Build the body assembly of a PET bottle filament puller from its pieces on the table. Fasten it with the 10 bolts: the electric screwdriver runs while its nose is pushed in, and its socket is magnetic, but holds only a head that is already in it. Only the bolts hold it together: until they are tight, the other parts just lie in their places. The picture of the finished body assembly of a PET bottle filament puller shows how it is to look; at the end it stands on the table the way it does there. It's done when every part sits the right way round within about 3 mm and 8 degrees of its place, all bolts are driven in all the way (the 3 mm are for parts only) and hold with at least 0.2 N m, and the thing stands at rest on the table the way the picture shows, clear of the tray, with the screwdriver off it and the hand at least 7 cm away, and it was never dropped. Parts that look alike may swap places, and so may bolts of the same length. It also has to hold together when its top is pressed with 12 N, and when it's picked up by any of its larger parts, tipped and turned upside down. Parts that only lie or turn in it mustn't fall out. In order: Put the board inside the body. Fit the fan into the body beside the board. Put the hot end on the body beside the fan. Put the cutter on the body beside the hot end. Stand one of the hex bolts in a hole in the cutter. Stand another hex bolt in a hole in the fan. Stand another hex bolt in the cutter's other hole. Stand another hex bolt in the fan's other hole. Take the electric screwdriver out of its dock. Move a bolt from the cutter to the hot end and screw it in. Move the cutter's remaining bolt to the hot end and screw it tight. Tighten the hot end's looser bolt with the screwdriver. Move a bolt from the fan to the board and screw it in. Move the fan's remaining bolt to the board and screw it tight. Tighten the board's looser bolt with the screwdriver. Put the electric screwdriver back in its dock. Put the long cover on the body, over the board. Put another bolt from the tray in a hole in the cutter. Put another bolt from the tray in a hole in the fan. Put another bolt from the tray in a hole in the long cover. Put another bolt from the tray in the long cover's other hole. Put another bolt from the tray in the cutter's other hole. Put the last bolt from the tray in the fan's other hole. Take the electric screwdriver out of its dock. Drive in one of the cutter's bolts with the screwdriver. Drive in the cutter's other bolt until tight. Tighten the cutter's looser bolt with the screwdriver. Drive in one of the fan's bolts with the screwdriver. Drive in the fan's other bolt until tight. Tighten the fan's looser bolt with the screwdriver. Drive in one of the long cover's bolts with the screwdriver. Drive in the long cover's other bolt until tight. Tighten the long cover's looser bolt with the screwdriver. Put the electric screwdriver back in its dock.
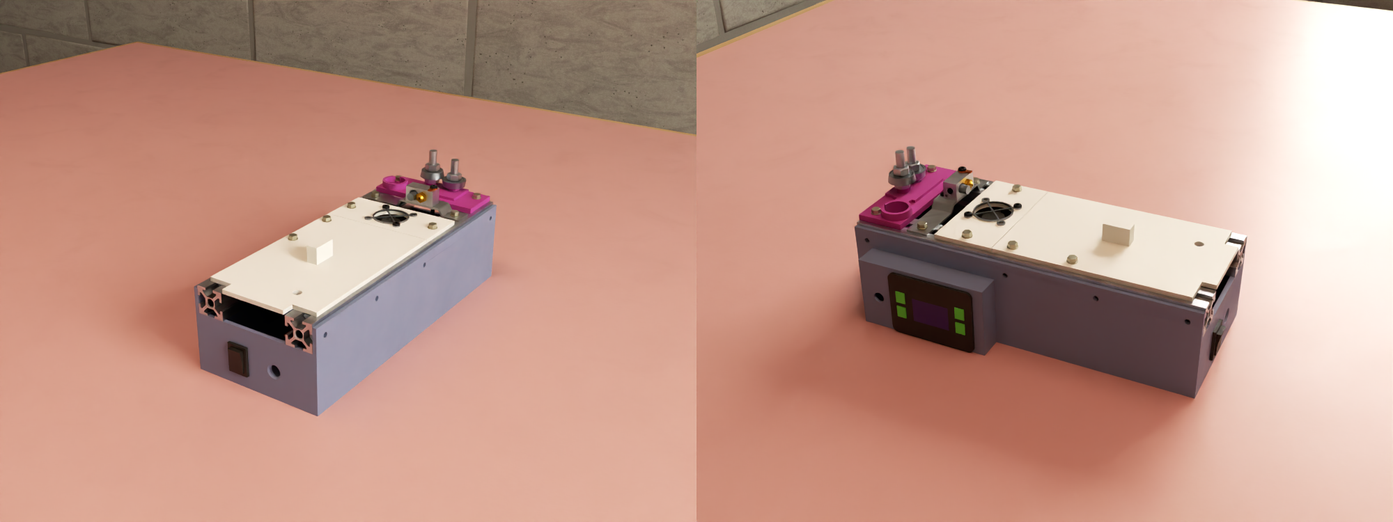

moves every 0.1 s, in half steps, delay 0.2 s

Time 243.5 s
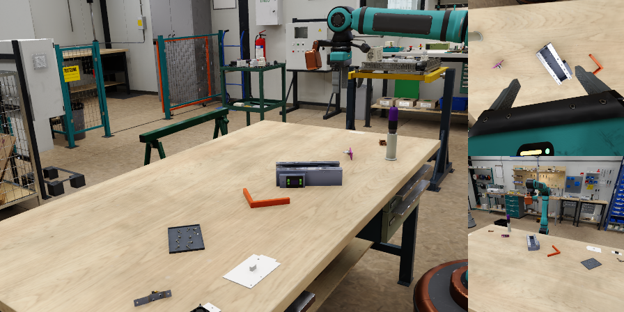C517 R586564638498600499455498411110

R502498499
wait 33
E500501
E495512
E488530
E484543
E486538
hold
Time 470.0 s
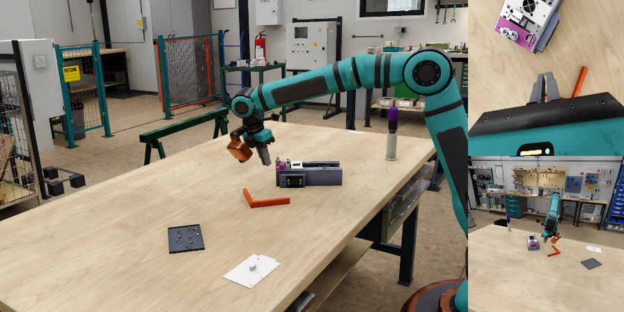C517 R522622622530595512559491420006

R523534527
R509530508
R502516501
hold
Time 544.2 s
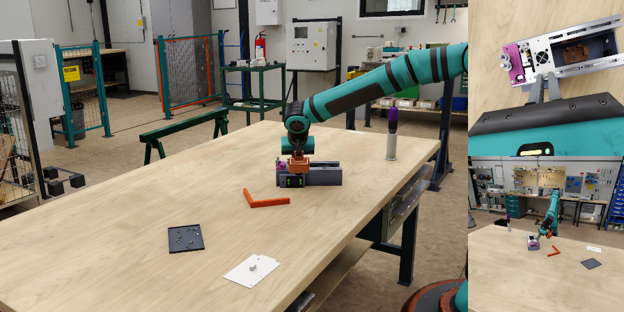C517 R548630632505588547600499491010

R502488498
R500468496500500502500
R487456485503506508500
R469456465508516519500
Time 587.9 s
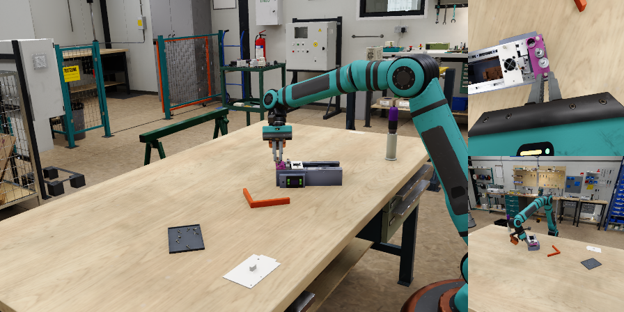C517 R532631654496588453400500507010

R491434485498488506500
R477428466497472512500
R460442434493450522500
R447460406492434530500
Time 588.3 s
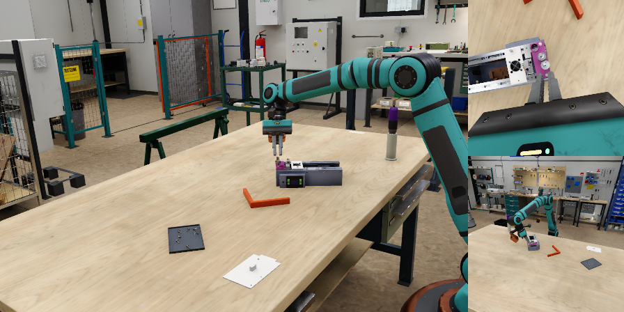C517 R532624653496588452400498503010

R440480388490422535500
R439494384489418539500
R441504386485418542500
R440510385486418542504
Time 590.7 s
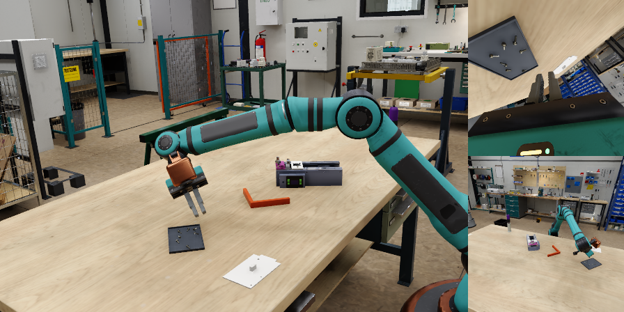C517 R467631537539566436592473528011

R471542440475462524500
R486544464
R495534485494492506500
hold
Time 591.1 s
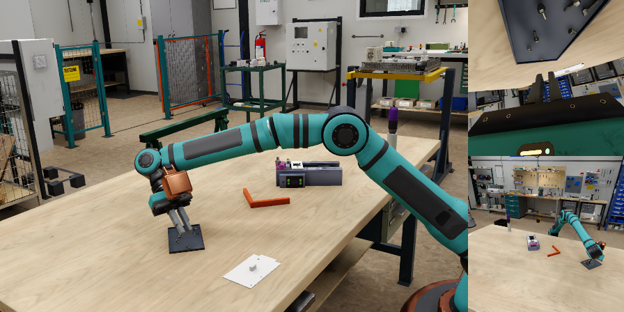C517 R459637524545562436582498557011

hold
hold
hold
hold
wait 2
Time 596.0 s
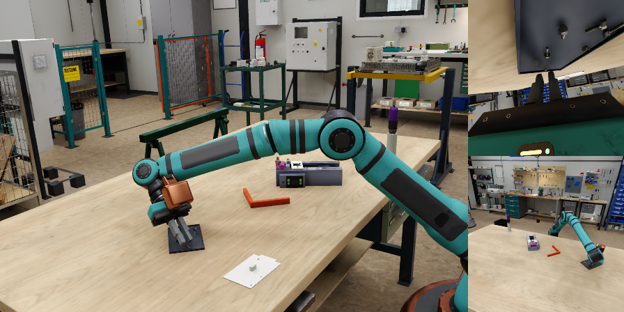C517 R460644523548562438579500561011

hold
R502502501500500500489
hold
hold
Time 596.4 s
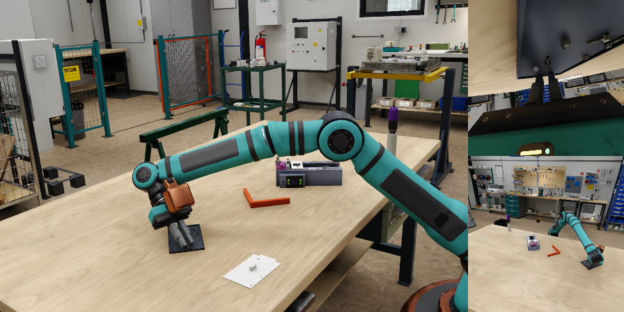C517 R460645524549562439578500563011

hold
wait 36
R503488503503500500500
R505470507504504498500
R520452526512516492500
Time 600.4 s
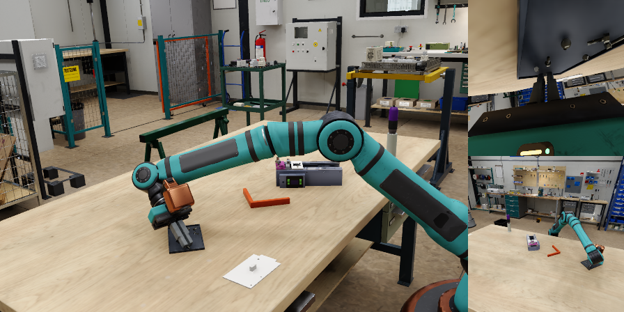C517 R460645524549562439578500563006

R539446554522534482500
R560454580532550471500
R572466597538562465500
R578474603540566461500
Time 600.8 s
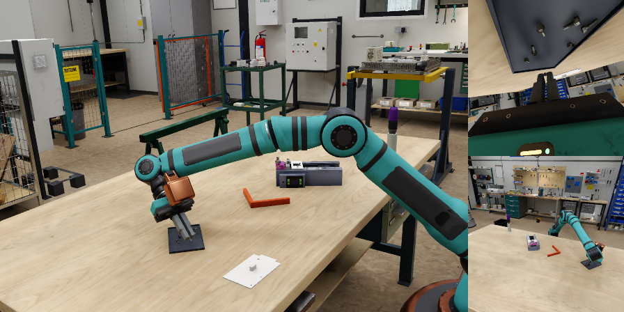C517 R463640527548563439583492556006

R578476606540570458500
R578478607540570458500
R578478609538572458500
R579480610536572458500
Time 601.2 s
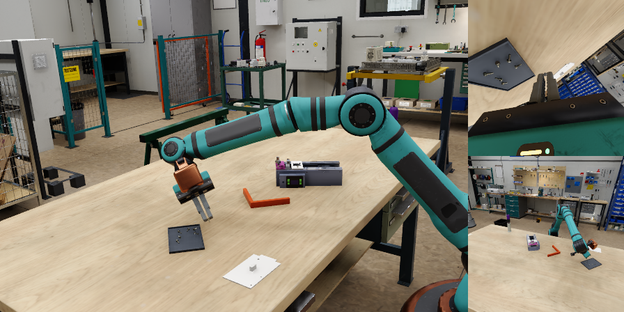C517 R475635544539567436591463516006

R579482611534572459500
R581484610533572457500
R583482608531574456500
R582482607532576456500
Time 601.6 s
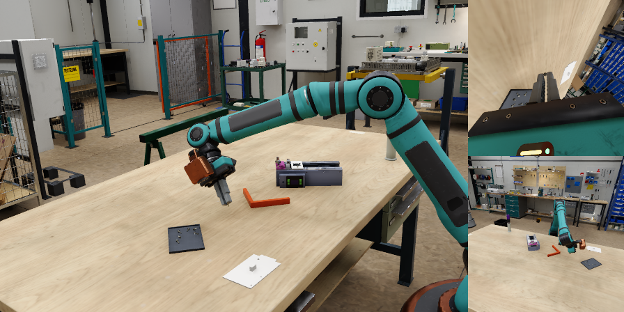C517 R488632563529571436575441469006

R580482609529576457500
R576482608527576458500
R575480609526576457500
R576480610525576457500
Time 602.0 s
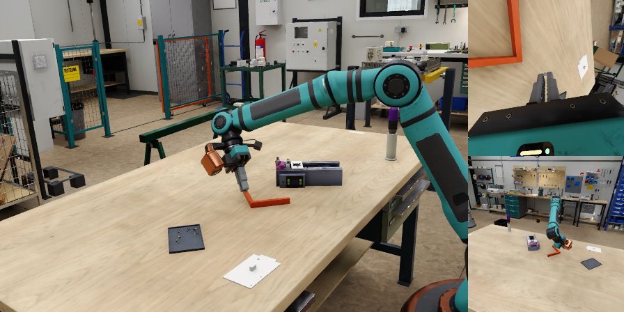C517 R502629582520576438534435432006

R576482609525578458500
R577482610522578459500
R576482610521580458500
R576480612518580458500
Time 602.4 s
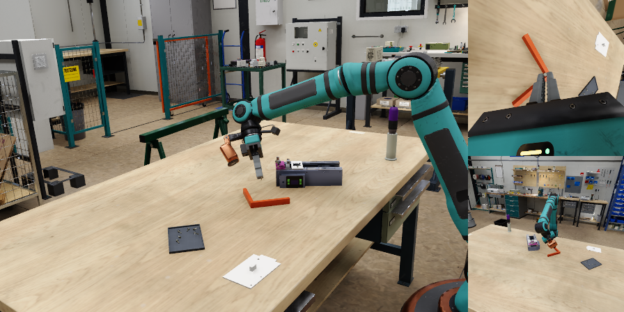C517 R515626601512580441482443420006

R577480613518580459500
R578482612517580461500
R577484610516582460500
R578486607514582461500
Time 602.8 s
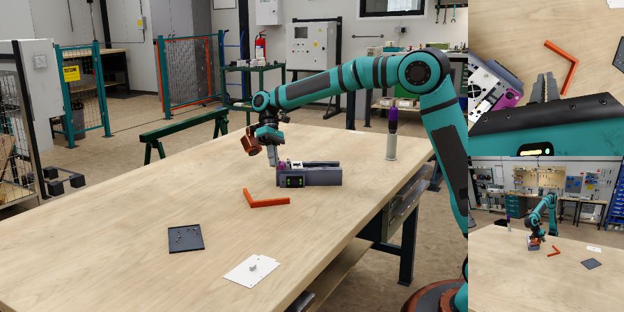C517 R528623621505583445434462436006

R576490606514580462500
R571500597511574466500
R563512584509564471500
R544526557507546481500
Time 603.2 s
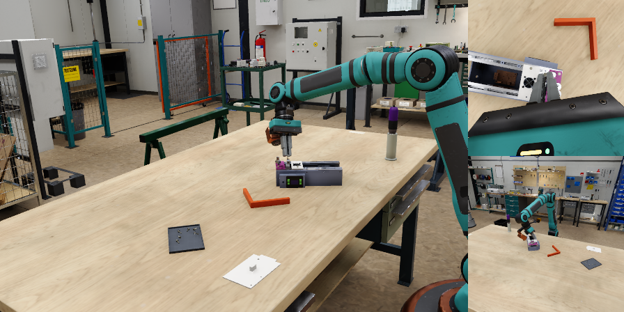C517 R541621640499587451404485475006

R523538531505524488500
R506534510
R500520502502502498500
hold
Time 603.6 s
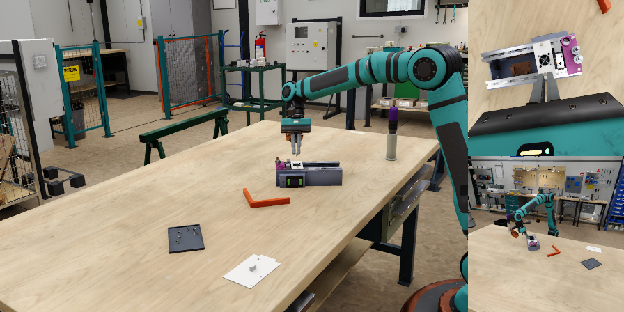C517 R550625652496589455400499506006

hold
hold
hold
hold
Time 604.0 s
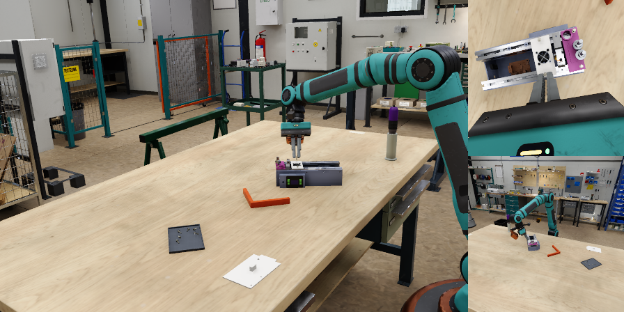C517 R550628653497589455400500507006

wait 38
R500500496
R500504496
R500506496
R500506498
R502504498
R502504498
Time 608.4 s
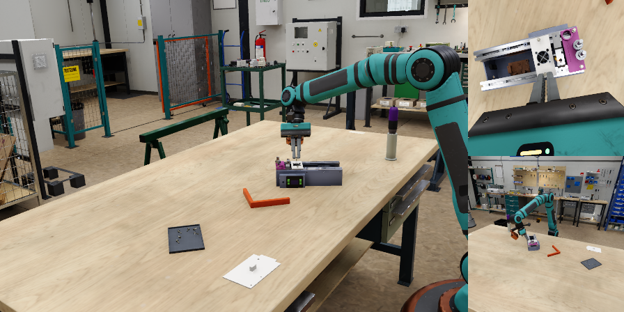C517 R549629652497589455400500507006

R502504498
hold
R500506498
hold
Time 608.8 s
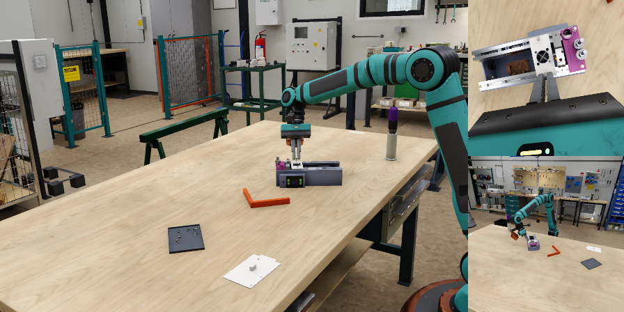C517 R549630652497589455400500507006

hold
hold
hold
hold
hold
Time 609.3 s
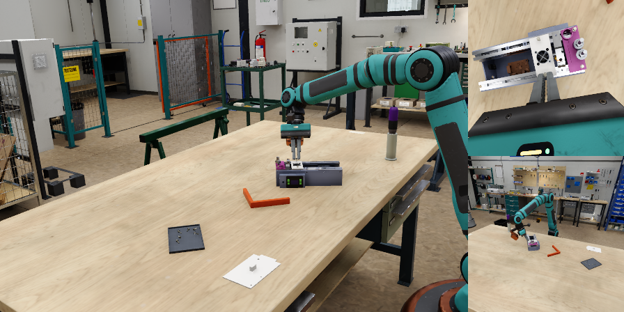C517 R549630652497589454400500506006

hold
hold
hold
hold
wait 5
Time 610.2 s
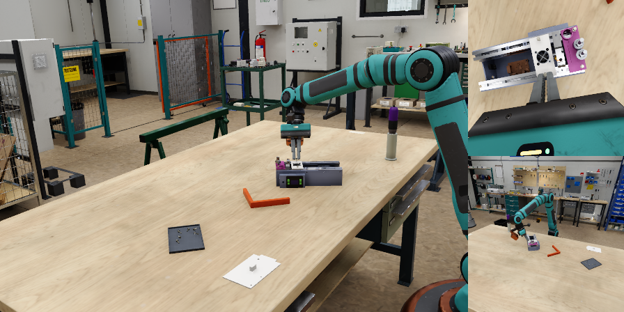C517 R549630652497589454400500506006

hold
hold
hold
hold
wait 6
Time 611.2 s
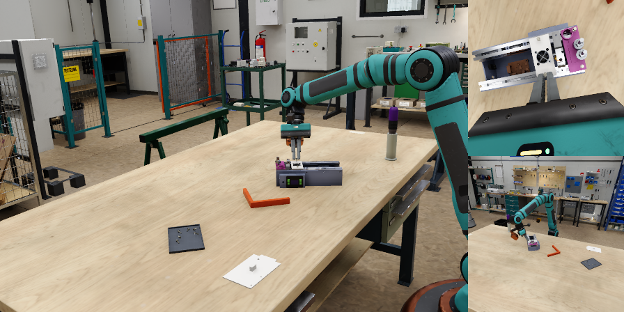C517 R549630653497589454400500506006

hold
hold
hold
hold
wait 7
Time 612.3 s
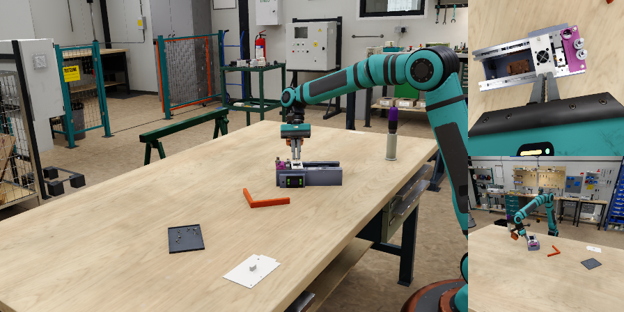C517 R549630653497589454400500506006

hold
hold
hold
hold
hold
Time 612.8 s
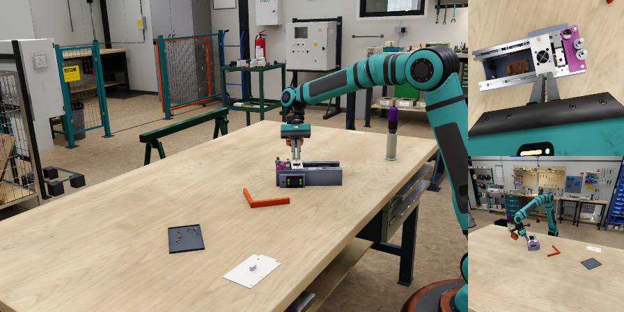C517 R549630653497589454400500506006

hold
hold
hold
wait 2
R500500498
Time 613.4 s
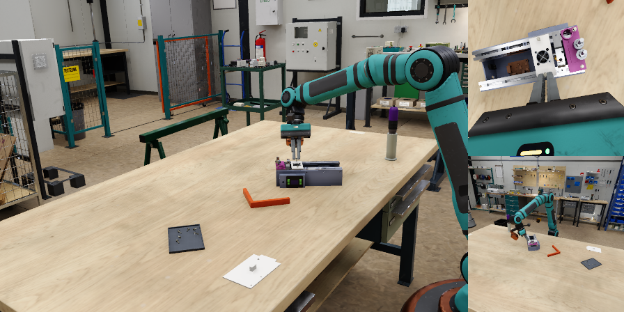C517 R549630653497589454400500506006

R500496496
hold
hold
R502498496
R502502498
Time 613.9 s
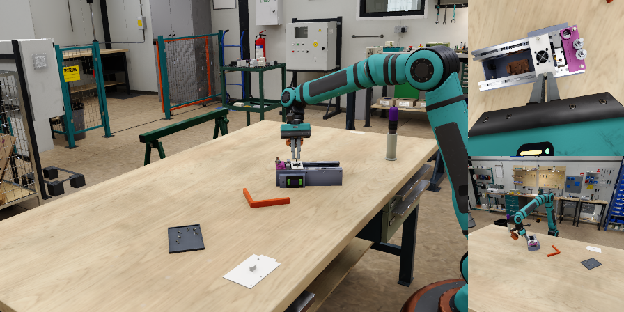C517 R549630652497589455400500507006

hold
R500504498
hold
hold
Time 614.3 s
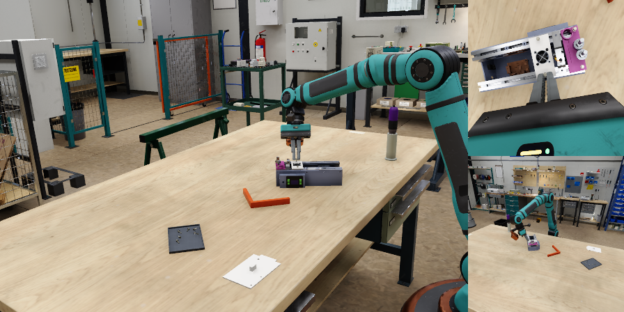C517 R549630652497589455400500507006

hold
hold
hold
hold
hold
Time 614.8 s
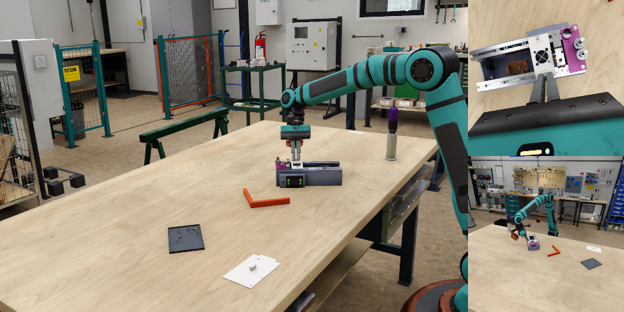C517 R549631652497589455400500507006

hold
hold
hold
hold
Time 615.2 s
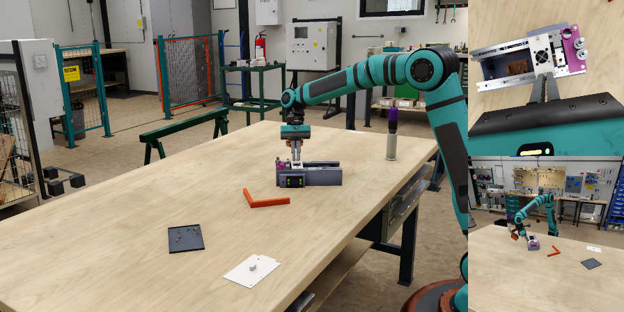C517 R549631652497589455400500507006

hold
hold
hold
hold
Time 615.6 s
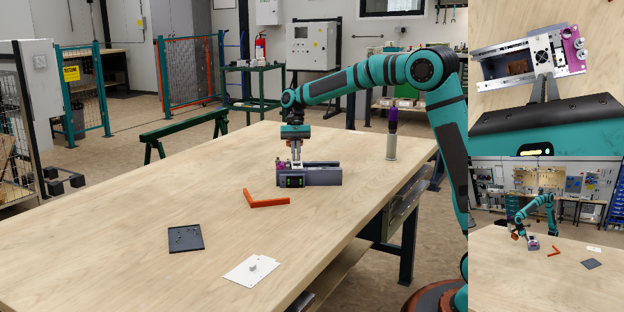C517 R549631652497589455400500507006

hold
hold
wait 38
R502498498500500500514
R502498498500500500504
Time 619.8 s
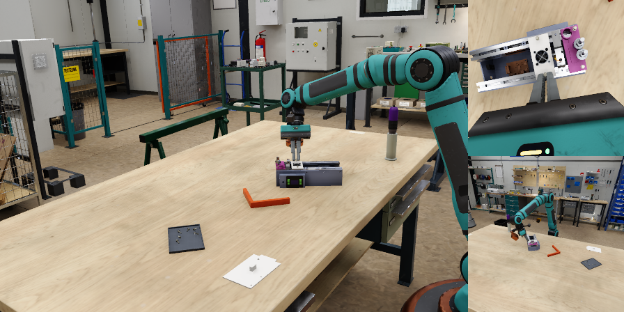C517 R549631652497589455400500507006

hold
R502482500
R504462502500500500504
R523442510504500502500
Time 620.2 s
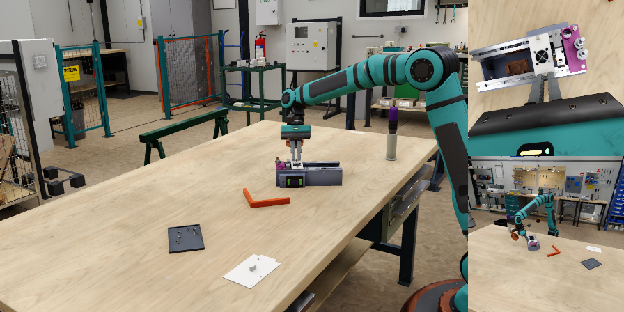C517 R549631652497589455400500507010

R550432521506498504505
R578432533510498505500
R597438538513496507505
R607444541516496507500
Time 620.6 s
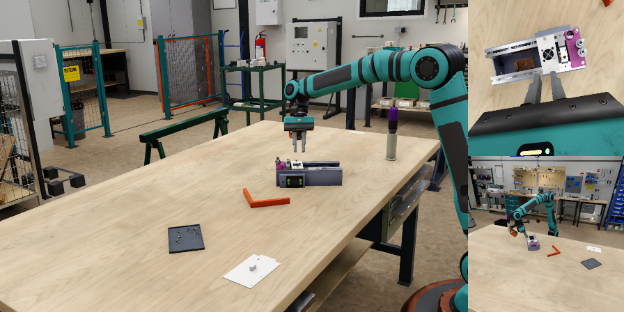C517 R554622655496590457400498506019

R613448542516496505505
R614450544516498503500
R616450545516498503505
R616450547518496501500
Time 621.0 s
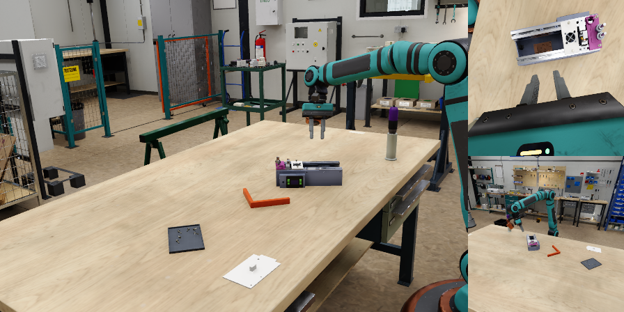C517 R573612663493593465400494504029

R618446546518496501505
R617448546518496499500
R617450548516496500505
R615452548516496498500
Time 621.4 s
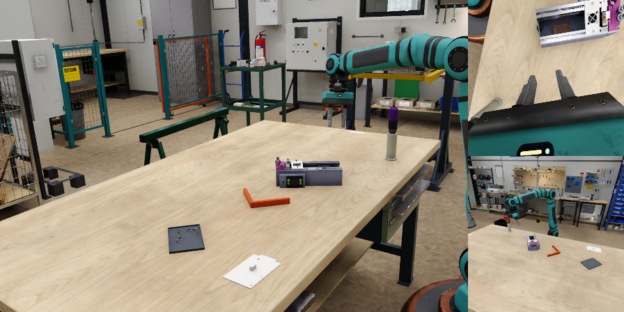C517 R593604671491596475400492501039

R614452549516496498505
R614452548516496496500
R616452547516496496505
R617454548516496494500
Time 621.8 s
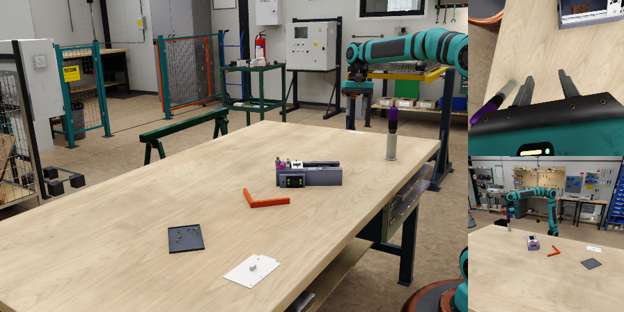C517 R612596680492598484400492499049

R617454549516498494505
R617456551514498494500
R616456550514498492503
R606468544512496492500
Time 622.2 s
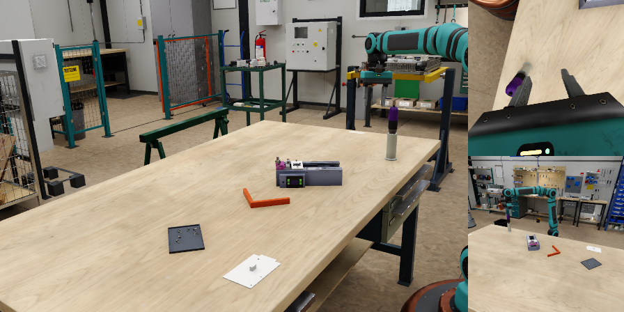C517 R633588689495600493400494496059

R593482536512498492500
R565504523508498494500
R537524512
R514528503
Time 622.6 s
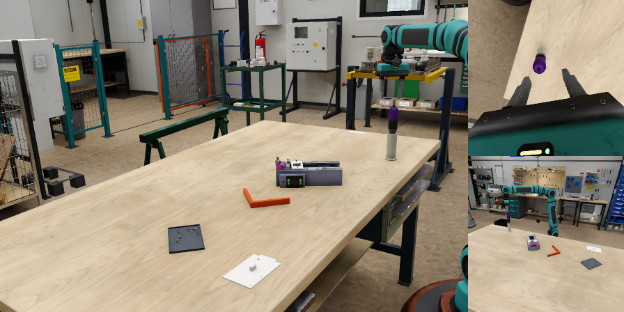C517 R650583696498600500400498495062

R504518498
hold
hold
hold
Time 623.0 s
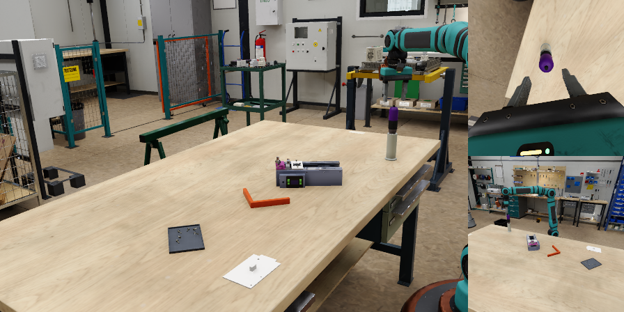C517 R653588698499600501400499494062

hold
hold
R500498498
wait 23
R502500496
R499512490498500500500
R497528482496500498500
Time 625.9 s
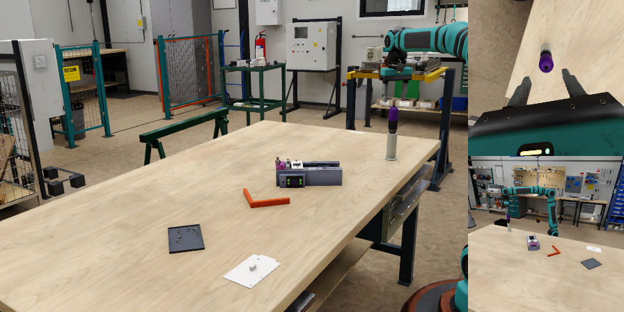C517 R653588698499600501400499494062

R497546480
R501560484
R505570488
R504572492
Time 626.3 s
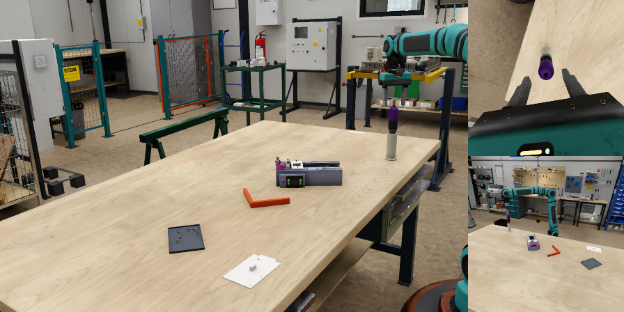C517 R653593695500600499400500494062

R504566494
R500554496500500500500
R500534498
R500516498
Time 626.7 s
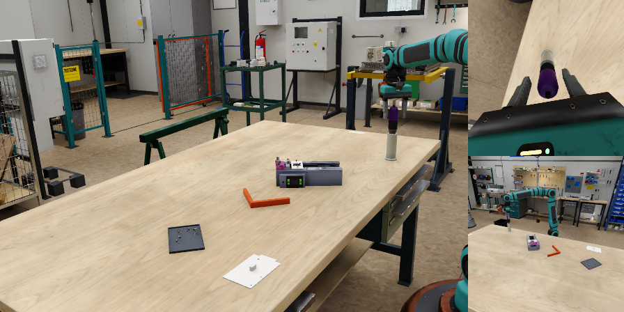C517 R653606694500600499400500494062

hold
hold
R500496498
R500496498500500500460
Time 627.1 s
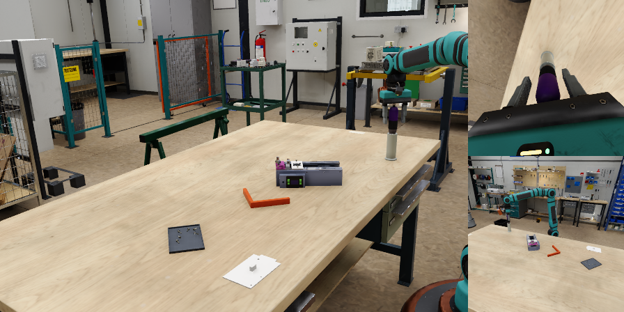C517 R653609694501600499400500494062

R500496498500500500460
R500496498500500500460
R502498496500500500464
hold
hold
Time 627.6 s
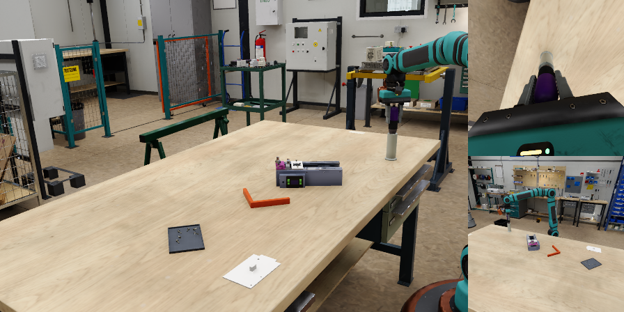C517 R653609694500600499400500494035

hold
hold
hold
hold
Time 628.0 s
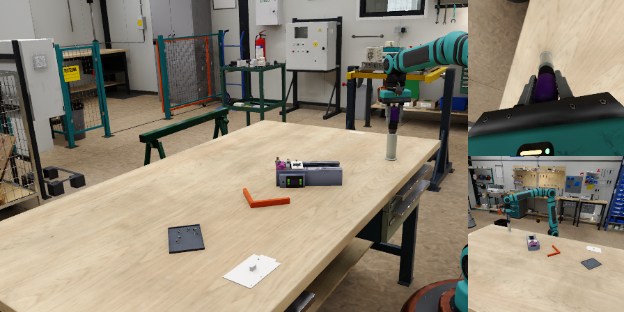C517 R653609694499600499400499494035

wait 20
R504494498
R504486498
R502472496502500498500
R502454494504500500500
R500436492506500502500
R500424496
